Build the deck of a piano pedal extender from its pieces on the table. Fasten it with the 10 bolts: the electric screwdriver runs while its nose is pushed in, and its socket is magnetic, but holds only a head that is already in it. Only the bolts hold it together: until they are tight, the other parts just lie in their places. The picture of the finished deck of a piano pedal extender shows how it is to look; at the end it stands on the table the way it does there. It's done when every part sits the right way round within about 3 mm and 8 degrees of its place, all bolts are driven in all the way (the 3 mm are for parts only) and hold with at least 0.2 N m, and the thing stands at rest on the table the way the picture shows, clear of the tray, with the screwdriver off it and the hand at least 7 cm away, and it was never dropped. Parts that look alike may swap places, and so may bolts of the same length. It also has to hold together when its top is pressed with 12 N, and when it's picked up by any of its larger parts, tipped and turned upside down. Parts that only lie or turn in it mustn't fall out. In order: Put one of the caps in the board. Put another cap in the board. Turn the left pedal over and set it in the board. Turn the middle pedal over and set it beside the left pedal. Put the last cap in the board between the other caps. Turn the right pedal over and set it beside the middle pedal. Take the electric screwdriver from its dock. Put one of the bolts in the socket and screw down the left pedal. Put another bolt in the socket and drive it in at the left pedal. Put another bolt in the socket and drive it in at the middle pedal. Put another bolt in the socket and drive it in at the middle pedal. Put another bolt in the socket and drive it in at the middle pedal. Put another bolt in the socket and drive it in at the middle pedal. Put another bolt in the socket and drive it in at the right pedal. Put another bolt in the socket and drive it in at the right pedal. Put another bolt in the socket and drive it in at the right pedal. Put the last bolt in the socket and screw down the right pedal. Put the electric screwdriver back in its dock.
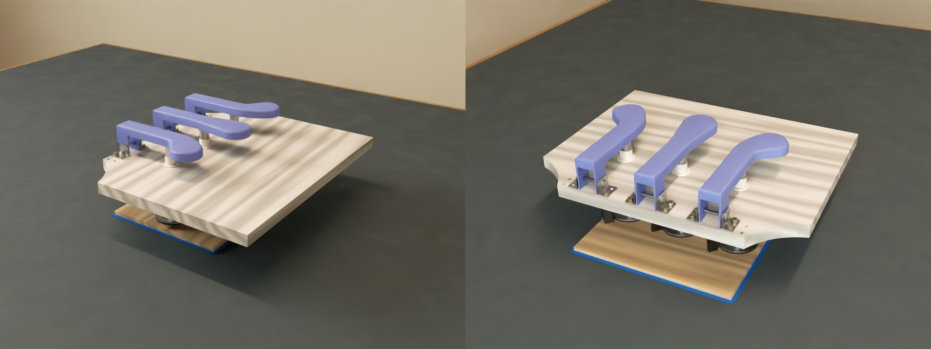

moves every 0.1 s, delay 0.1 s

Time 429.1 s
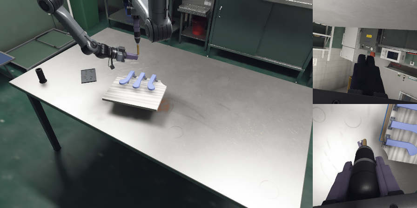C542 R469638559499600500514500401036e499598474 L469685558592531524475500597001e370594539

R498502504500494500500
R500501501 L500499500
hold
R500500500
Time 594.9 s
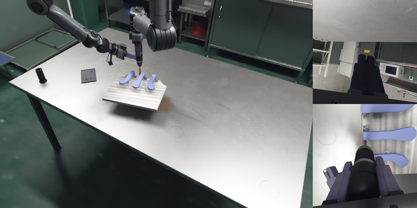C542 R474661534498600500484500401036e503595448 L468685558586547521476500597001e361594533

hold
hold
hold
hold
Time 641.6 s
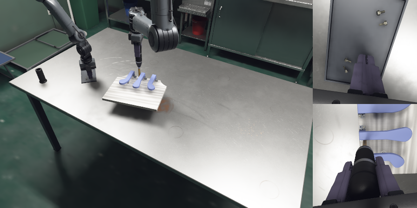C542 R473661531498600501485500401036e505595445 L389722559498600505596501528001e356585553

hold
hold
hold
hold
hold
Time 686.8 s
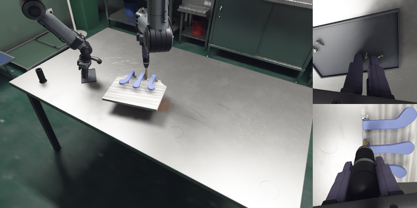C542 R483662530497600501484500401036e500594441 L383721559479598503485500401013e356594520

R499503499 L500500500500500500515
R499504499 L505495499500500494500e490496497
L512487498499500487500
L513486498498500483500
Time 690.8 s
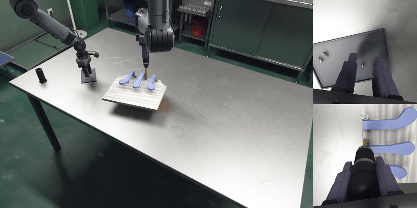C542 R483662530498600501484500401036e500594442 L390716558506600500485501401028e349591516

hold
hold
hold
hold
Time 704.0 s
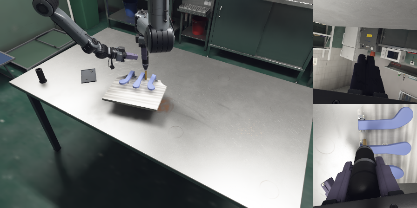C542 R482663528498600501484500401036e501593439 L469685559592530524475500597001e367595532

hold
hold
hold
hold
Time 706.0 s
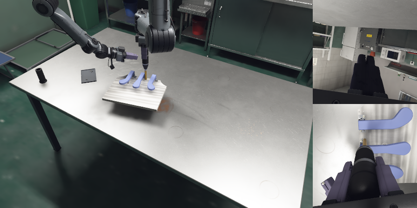C542 R482662528498600501484501401036e502593439 L469685559592531523475500597001e367595532

hold
hold
hold
hold
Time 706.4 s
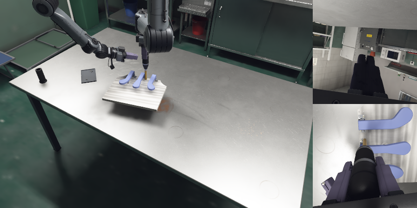C542 R482662528498600501484501401036e500593439 L469685559592531524475500597001e367595532

hold
hold
hold
hold
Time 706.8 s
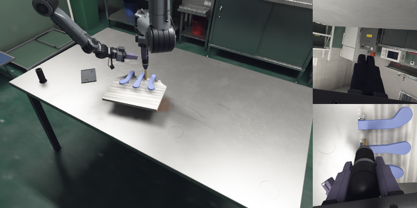C542 R482662528498600501485501401036e502593439 L469685559592531524475500597001e367595532

hold
hold
hold
hold
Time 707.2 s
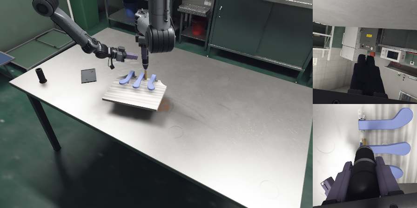C542 R483662528497600501484500401036e500593439 L469685559592530524475500597001e367595532

hold
hold
hold
hold
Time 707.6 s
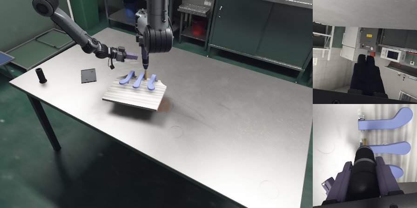C542 R482662528498600501483501401036e502593439 L469685559592531523475500597001e367595532

R498499500
R501498500
R499497500
R500495500
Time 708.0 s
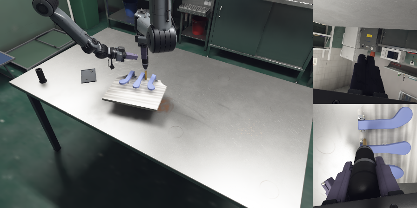C542 R483662528497600501484500401036e502593439 L469685559592530524475500597001e367595532

R500494500
hold
hold
hold
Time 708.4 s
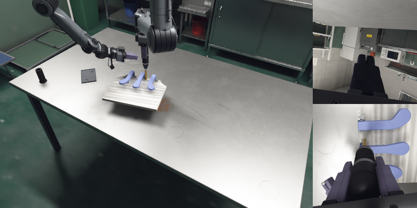C542 R483661528498600500484500401036e502593439 L469685559592530524475500597001e367595532

hold
hold
hold
hold
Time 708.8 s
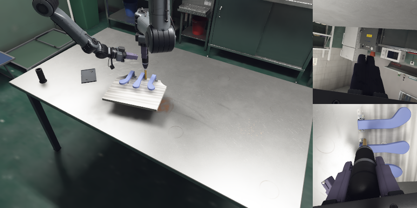C542 R482661528498600500484500401036e502593440 L469685559592531524475500597001e367595532

hold
hold
hold
hold
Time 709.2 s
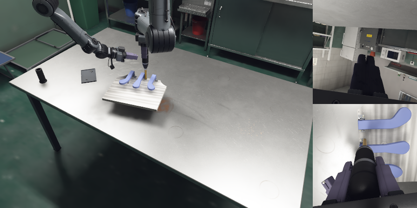C542 R482661528498600500484500401036e502593439 L469685559592531524475500597001e367595532

hold
hold
hold
hold
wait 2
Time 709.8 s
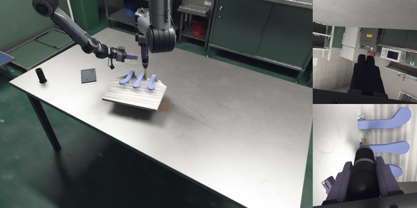C542 R482661528498600500484500401036e502593439 L469685559592531524475500597001e367595532

hold
hold
hold
hold
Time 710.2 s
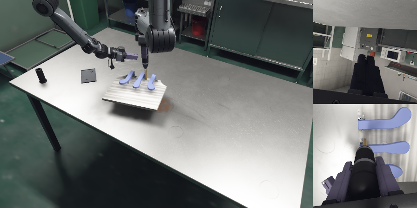C542 R482661528498600500484500401036e502593439 L469685559592531524475500597001e367595532

hold
hold
hold
hold
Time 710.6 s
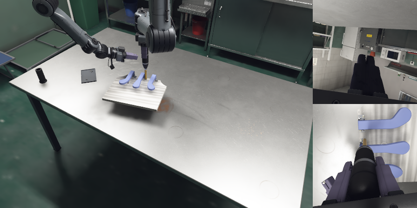C542 R482661528498600500484500401036e502593439 L469685559592531524475500597001e367595532

hold
hold
hold
hold
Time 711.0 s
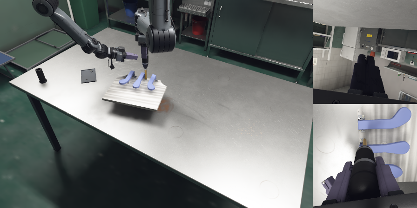C542 R482661528498600500484500401036e502593439 L469685559592531524475500597001e367595532

hold
hold
hold
hold
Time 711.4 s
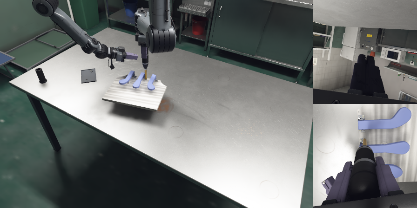C542 R482661528498600500484500401036e502593440 L469685559592531524475500597001e367595532

hold
hold
hold
hold
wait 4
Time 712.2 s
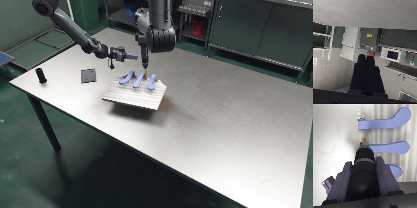C542 R482661528498600500484500401036e502593440 L469685559592531524475500597001e367595532

hold
hold
hold
hold
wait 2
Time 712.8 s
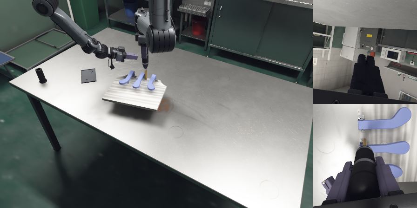C542 R482661528498600500484500401036e502593440 L469685559592531524475500597001e367595532

hold
hold
hold
hold
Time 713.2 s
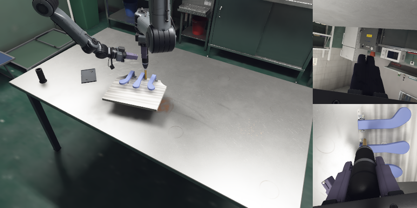C542 R482661528498600500484500401036e502593440 L469685559592531524475500597001e367595532

hold
hold
hold
hold
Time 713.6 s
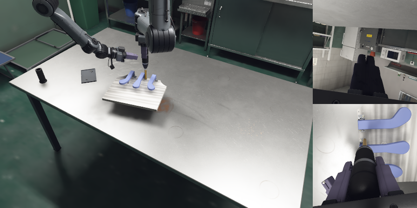C542 R482661528498600500484500401036e502593440 L469685559592531524475500597001e367595532

hold
hold
hold
hold
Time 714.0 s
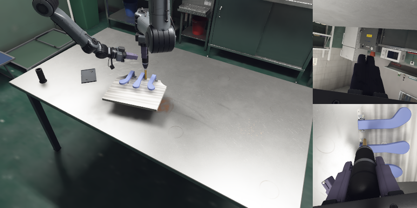C542 R482661528498600500484500401036e502593439 L469685559592531524475500597001e367595532

hold
hold
hold
hold
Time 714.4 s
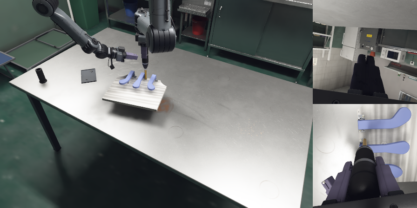C542 R482661528498600500484500401036e502593439 L469685559592531524475500597001e367595532

hold
hold
R500493500
R501481500
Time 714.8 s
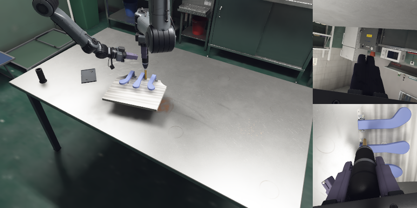C542 R482661528498600500484500401036e502593439 L469685559592531524475500597001e367595532

R500471502
R499465505e519501509
R497466513500499500500
R494472525500497500500
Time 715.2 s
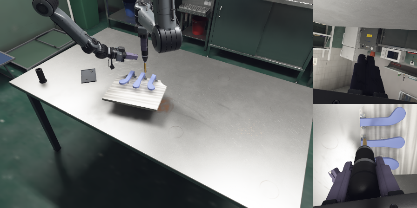C542 R482648529498600501484500401036e508593441 L469685558592531524475500597001e367595532

R490477534500496500500
R489479537500496500500
R490481535500497500500
R489484532500497500500
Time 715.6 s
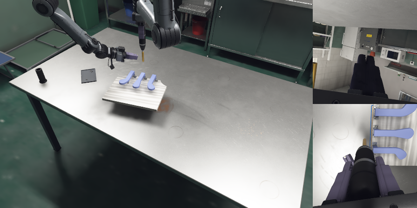C542 R478638544498600500490500401036e508597456 L469685559592531524475500597001e367595532

R486490527
R484498520501499501500
R486502512
hold
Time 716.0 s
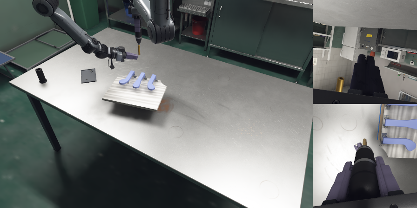C542 R471636554497600500492500400036e502598469 L469685559592531524475500597001e367595532

hold
hold
R500499500
hold
hold
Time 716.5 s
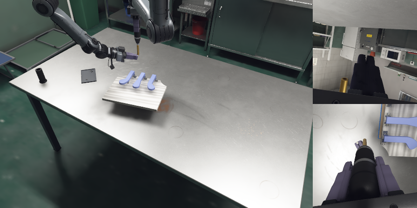C542 R471636555497600501492500400036e502598469 L469685559592531524475500597001e367595532

hold
hold
hold
R500499500500500499500
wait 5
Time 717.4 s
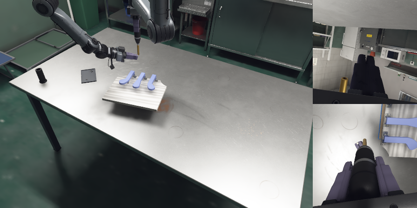C542 R471636554498600501492500400036e503598470 L469685559592531524475500597001e367595532

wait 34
R499499503500495500500
R498500507500485500500
R497501511500477500500
R496501513500472500500
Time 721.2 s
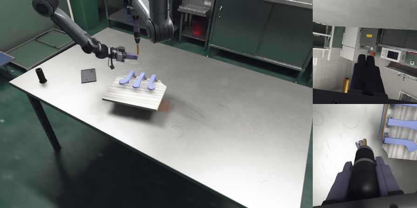C542 R470636556498600500508500400036e500598472 L469685559592531524475500597001e367595532

R496502512500475500500
R498503509500483500500
R499503505500491500500
L500499500
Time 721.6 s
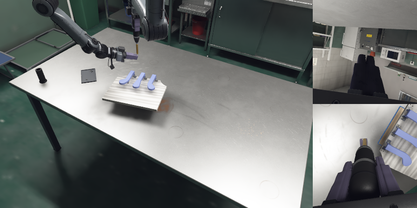C542 R468638560498600499537500407036e497598474 L469685559592531524475500597001e367595532

hold
R500499500500500500500
hold
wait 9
R500500501
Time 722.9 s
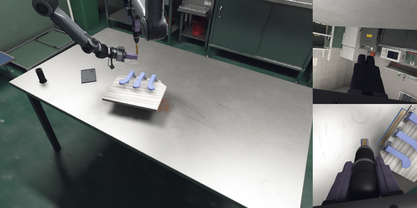C542 R468638560498600499540500408036e496598474 L469685559592531524475500597001e367595532

hold
R500500500
hold
R500500500
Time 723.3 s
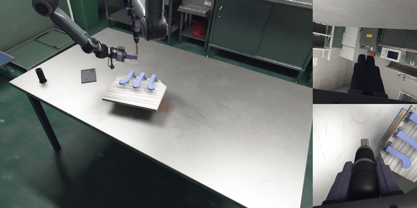C542 R468639560498600499540500408036e496598474 L469685559592531523475500597001e367595532

hold
hold
R500499500
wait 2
R500500500
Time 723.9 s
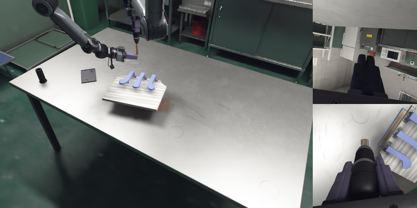C542 R468639560498600499540500408036e496598474 L469685558592531523475500597001e367595532

hold
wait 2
R500500500
hold
hold
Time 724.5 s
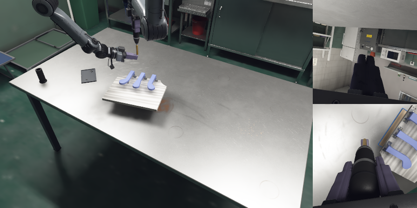C542 R468640560498600499540500408036e496598474 L469685558592531523475500597001e367595532

hold
hold
hold
hold
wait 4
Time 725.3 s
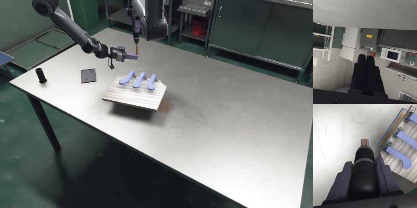C542 R468640560498600499540500408036e496598474 L469685558592531523475500597001e367595532

hold
hold
hold
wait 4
L500499500500500499520
